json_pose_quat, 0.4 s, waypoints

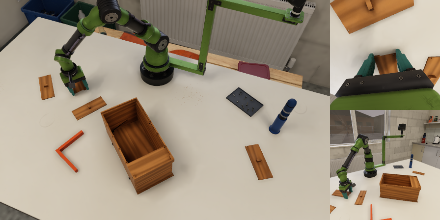R 248 -298 21, -5 4 -100, 74 -67 -7, 59. Camera 871 370 1014, -54 -20 -82, -36 93 1
{"arm": {"position": [0.248, -0.298, 0.021], "rotation": [0.031, -0.913, -0.407, 0.015], "gripper": 0.059}}

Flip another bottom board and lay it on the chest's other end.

{"arm": {"position": [0.243, -0.299, 0.078], "rotation": [0.096, -0.832, -0.537, 0.099], "gripper": 0.056}}
